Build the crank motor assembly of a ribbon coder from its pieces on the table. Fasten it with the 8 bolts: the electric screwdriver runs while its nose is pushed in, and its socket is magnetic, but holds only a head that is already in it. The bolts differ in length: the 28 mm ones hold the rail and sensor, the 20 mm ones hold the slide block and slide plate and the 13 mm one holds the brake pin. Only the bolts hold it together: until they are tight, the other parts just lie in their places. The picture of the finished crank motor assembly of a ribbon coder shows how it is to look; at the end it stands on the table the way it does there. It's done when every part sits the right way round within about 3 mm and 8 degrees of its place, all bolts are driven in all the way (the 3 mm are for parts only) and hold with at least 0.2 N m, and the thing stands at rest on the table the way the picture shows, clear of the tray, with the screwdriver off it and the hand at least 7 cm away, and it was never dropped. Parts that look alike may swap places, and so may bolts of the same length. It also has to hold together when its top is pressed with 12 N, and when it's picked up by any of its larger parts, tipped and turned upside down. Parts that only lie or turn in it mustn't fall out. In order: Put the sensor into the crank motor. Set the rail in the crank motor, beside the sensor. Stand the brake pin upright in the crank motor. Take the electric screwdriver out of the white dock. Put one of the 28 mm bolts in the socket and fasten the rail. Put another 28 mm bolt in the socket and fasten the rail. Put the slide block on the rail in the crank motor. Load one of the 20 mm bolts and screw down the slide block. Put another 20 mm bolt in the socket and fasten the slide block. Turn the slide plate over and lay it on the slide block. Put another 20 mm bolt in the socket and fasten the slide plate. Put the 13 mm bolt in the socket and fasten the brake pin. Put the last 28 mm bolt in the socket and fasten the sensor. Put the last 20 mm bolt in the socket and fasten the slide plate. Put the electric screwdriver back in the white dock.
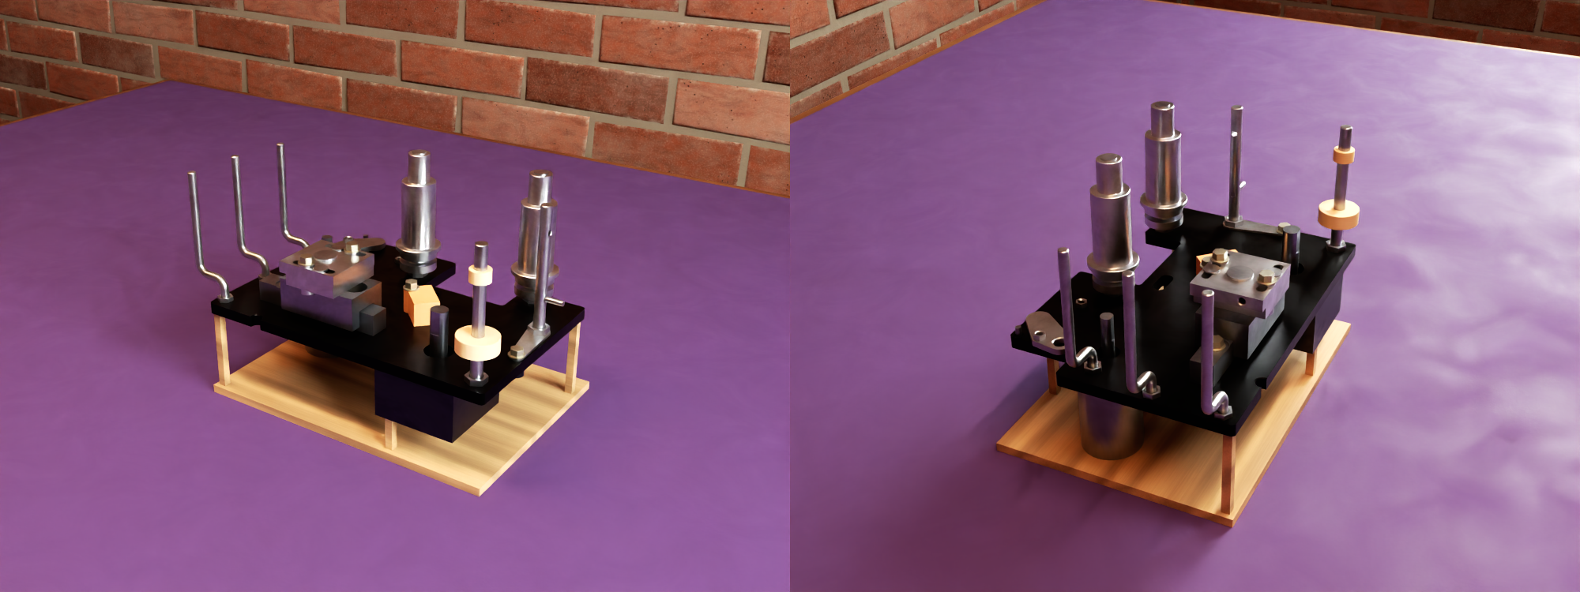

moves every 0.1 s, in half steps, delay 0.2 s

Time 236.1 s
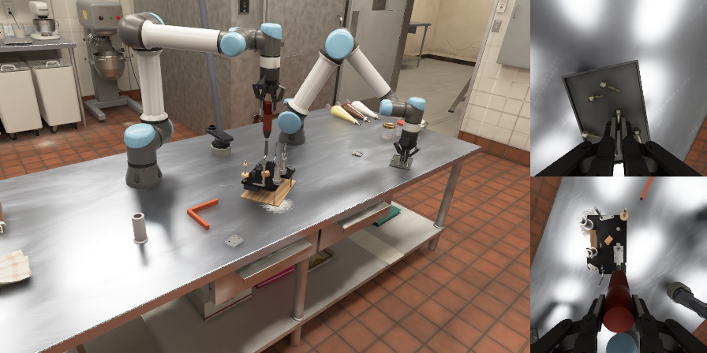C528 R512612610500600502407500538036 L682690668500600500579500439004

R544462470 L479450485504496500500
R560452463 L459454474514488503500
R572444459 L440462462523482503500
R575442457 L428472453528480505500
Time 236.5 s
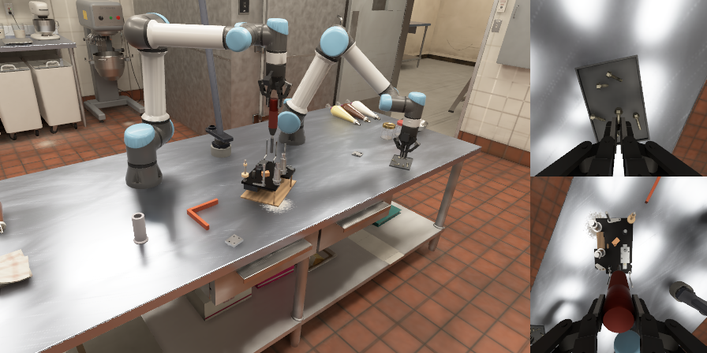C528 R521605604500600502407500538036 L677681665500600504582503442004

R577442456 L422478449528478505500
R581442455 L420478449528476505500
R575446457 L421482451529476507500
R569450458 L420482449531476506500
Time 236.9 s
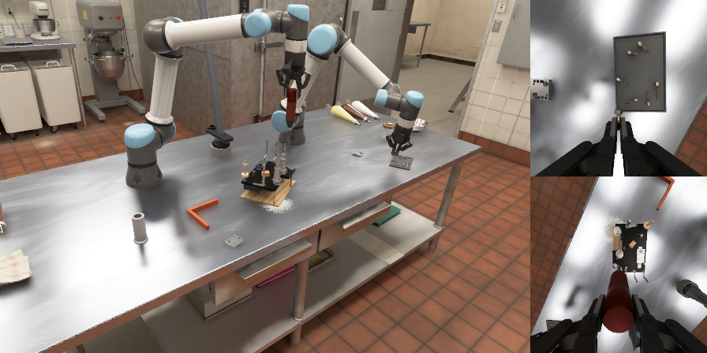C528 R538592595500600502407499538036 L661675655495597524590515458004

R560462462 L419480448531476506500
R548480471 L419478448528476505500
R530496483 L420480449528476505500
R514508492 L420480449529476507500
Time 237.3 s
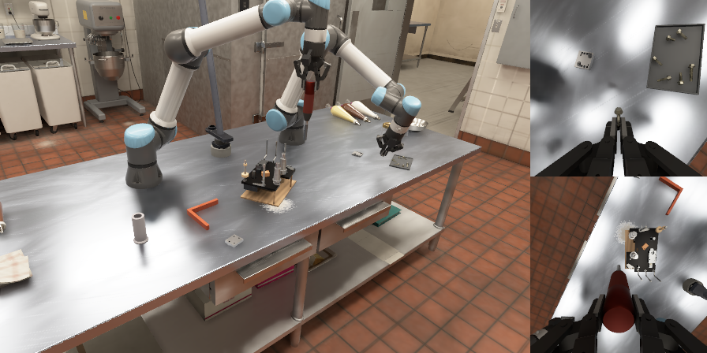C528 R549584587500600502407499538036 L646671645487590541594524476004

R504510498 L421480447529476507500
R500506500 L423482446529474507500
R500502500 L420482445531474506500
L418482446531476506500
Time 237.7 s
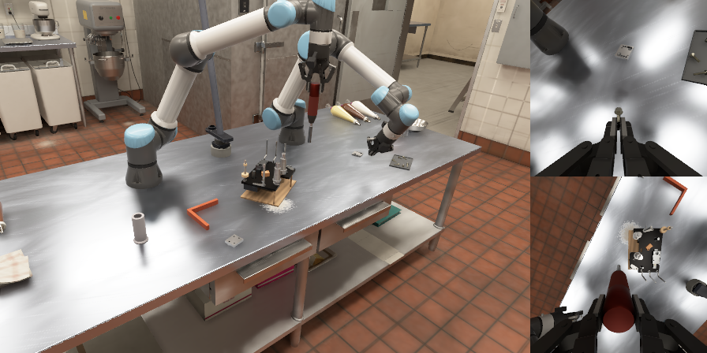C528 R552586586500600502407500538036 L626666632475578557595530502004

R500500500 L417482448529476507500
L419480448529474507500
R500498500 L422478449529474507500
L420476449531474506500
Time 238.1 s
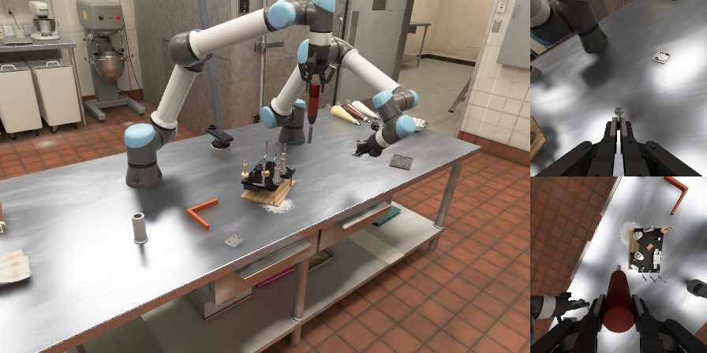C528 R552587586500600502407500538036 L609662621462564567592530525004

L420476449531474506500
L421478447531474506500
L422480449529474507500
L420482449529474507500
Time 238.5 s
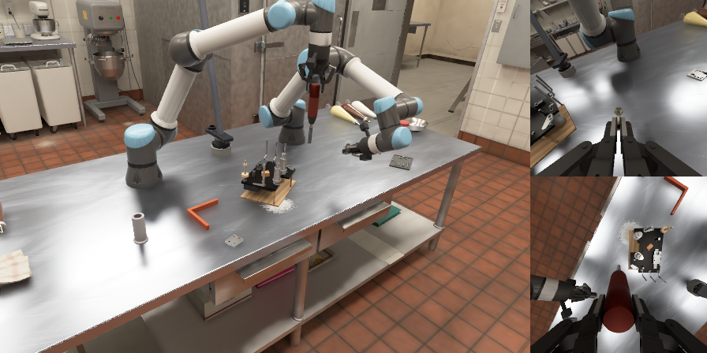C528 R553587586500600502407500538036 L591656610448547571585524547004

L419482448528474505500
L420482445530474505500
L423480446531476506500
L423482448529476507500
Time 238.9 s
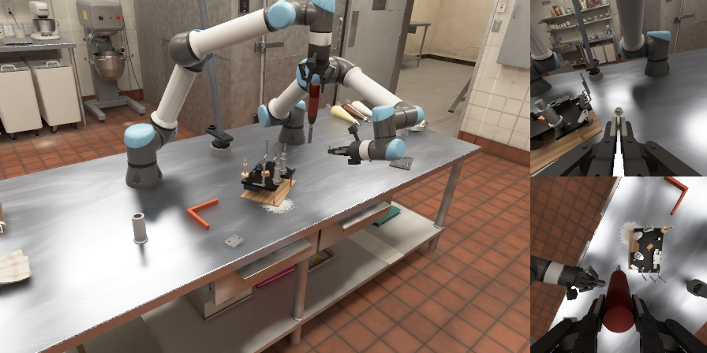C528 R553587586500600502407500538036 L574652598434531569575514565004

L432486453524478505500
L443488459521480504500
L459490470517484504500
L472492479510488504500
